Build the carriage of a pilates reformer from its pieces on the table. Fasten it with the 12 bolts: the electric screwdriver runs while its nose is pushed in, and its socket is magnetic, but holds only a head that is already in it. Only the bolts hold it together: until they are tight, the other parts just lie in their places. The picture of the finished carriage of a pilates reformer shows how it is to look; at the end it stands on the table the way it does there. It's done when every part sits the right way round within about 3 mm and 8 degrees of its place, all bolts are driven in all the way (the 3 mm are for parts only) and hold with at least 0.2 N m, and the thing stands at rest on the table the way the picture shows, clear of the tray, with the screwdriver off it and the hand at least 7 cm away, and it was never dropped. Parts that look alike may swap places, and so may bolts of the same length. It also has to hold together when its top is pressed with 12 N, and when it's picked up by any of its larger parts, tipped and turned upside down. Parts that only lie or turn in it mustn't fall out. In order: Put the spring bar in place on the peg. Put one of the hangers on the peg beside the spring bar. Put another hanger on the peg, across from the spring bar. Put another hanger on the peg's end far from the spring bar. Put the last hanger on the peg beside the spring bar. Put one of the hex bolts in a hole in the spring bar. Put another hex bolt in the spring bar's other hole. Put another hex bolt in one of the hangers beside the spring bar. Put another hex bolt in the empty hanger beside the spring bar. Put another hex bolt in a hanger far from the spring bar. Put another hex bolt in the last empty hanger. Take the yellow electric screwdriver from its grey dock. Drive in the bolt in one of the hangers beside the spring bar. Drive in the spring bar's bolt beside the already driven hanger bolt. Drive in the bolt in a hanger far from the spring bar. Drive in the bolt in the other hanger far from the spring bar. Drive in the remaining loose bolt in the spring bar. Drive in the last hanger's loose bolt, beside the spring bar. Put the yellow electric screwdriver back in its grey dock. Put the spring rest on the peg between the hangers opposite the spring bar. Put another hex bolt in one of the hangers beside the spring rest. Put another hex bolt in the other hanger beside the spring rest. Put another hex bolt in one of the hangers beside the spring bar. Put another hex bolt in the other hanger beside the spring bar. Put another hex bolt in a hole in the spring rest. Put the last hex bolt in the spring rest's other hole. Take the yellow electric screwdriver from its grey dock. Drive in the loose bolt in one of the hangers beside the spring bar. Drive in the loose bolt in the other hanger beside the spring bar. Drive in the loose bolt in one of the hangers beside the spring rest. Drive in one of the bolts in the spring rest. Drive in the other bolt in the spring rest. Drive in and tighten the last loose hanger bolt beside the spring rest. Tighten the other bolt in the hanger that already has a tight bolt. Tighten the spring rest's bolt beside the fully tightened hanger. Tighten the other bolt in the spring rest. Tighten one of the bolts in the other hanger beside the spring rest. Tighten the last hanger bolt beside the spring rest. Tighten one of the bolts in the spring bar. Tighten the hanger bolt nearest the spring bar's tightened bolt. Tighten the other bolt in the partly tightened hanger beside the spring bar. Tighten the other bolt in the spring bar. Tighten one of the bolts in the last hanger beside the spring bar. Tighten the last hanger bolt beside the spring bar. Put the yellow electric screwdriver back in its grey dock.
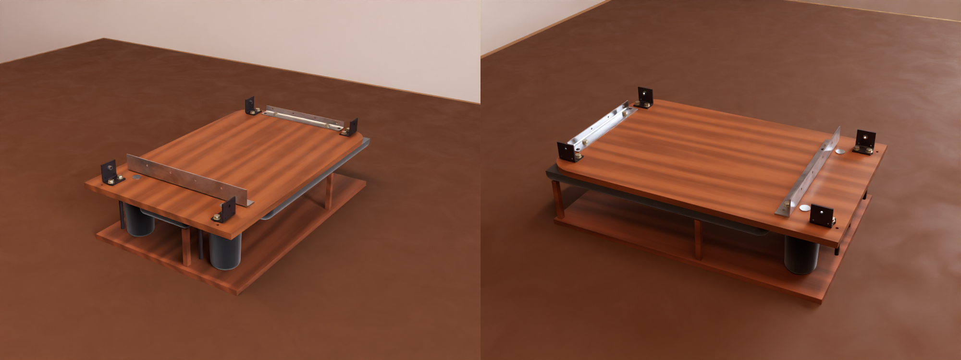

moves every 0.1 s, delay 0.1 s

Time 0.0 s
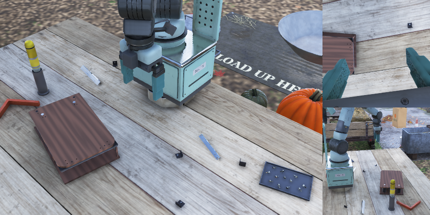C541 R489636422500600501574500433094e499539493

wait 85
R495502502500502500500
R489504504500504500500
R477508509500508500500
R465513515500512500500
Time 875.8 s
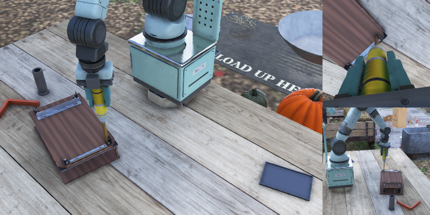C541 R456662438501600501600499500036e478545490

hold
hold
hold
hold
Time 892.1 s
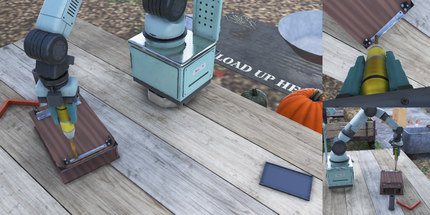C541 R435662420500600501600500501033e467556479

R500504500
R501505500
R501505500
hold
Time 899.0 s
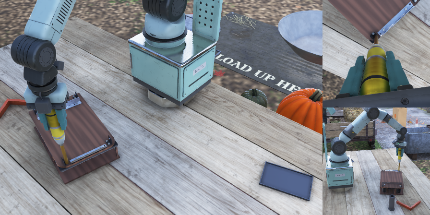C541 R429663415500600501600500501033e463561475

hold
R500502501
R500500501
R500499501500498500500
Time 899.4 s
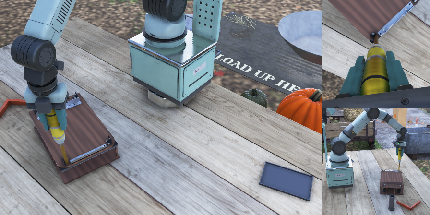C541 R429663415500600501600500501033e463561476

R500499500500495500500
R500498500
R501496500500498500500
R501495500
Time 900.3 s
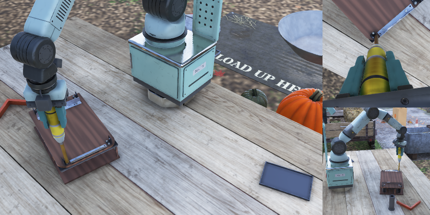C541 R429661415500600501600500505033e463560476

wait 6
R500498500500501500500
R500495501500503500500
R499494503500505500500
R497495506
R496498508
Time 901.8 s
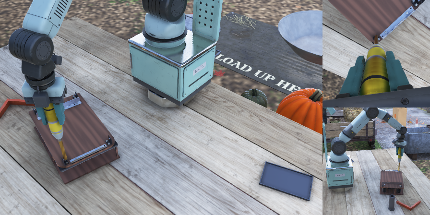C541 R428661418500600501600500501033e463559478

R500504500
R500505501
R500506501
R500506501
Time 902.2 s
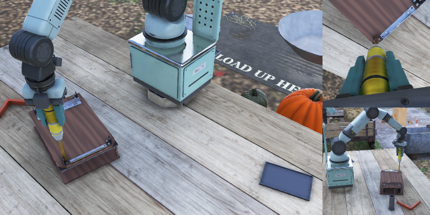C541 R427662418500600501600500501033e462560478

R500504500500500500500
R500504500
R501504500
hold
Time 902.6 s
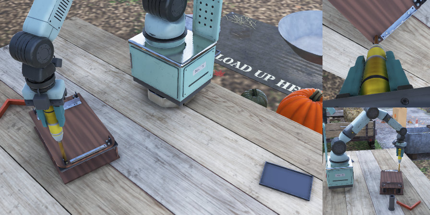C541 R427663418500600501600500501033e462560477

hold
R500504501
hold
R500504500
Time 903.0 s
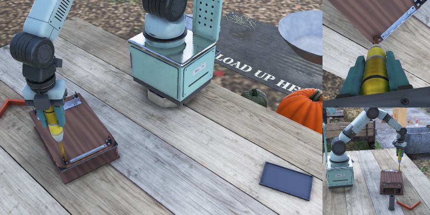C541 R427663418500600501600500501033e462560477

hold
hold
hold
hold
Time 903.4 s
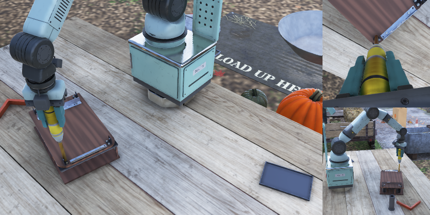C541 R427663418500600501600500501033e462560477

hold
hold
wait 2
R500501500
R500499500500499500500
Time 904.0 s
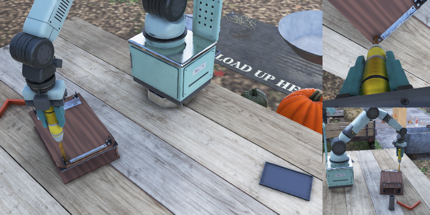C541 R427663418500600501600500501033e462560477

R500499500500497500500
R500498501500495500500
R500497501
R500495500
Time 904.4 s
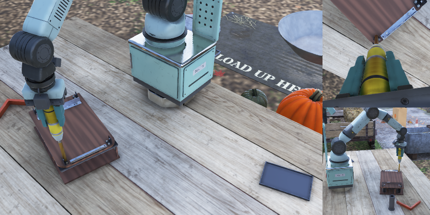C541 R427662418500600501600500504033e462560478

hold
hold
hold
hold
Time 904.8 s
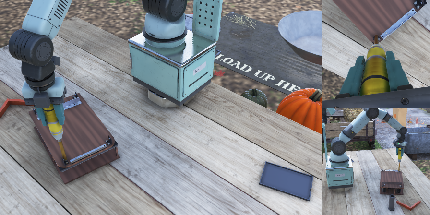C541 R427661418500600501600500505033e462559478

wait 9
R500497501500501500500
R500494501500502500500
R496491507500503500500
R490490516500504500500
R483492527
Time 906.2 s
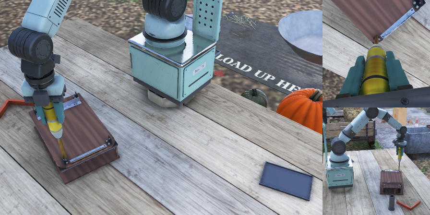C541 R427660419500600501600500503033e463558479

R479494533
R477496537
R477496538
R477497538
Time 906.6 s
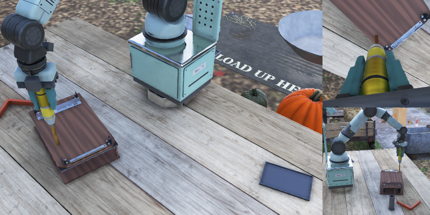C541 R419657432500600501600500501033e461555487

R476498538
R476499539
R477501539
R477502537
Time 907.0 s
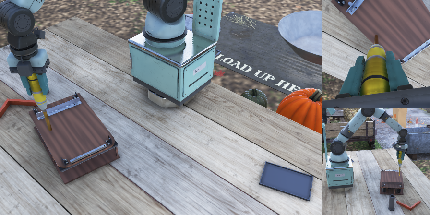C541 R409657447500600501600500501033e458552495

R477502537
R480503533
R484506526
R489507517
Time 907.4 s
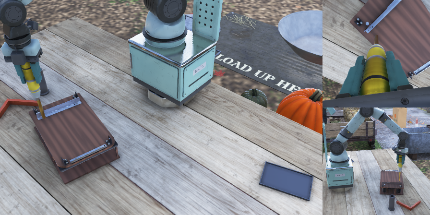C541 R400658462500600501600500501033e454552501

R495506508
R498504503
R500503501
R500503500
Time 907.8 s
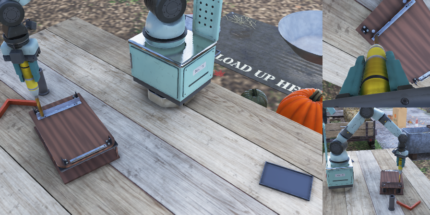C541 R397661467500600501600500501033e452553503

R500504499
R500505500
R501506500
R501506500
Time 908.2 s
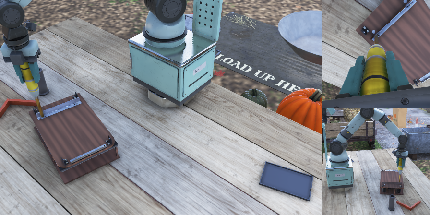C541 R397662467500600501600500501033e451554503

hold
hold
hold
hold
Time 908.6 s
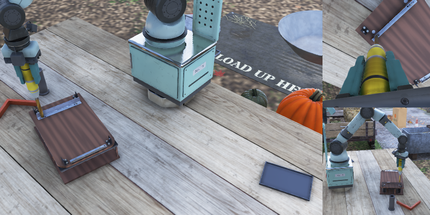C541 R397663467500600501600500501033e451554503

hold
R500504501
R500504500
hold
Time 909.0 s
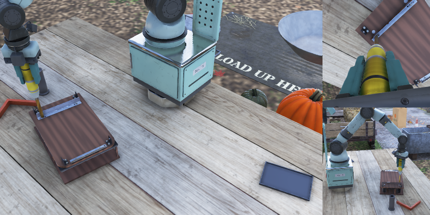C541 R397663467500600501600500501033e451554503

hold
hold
hold
hold
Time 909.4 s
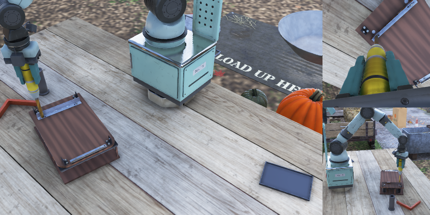C541 R397663467500600501600500501033e451554503

hold
hold
hold
R501502500
R501500500
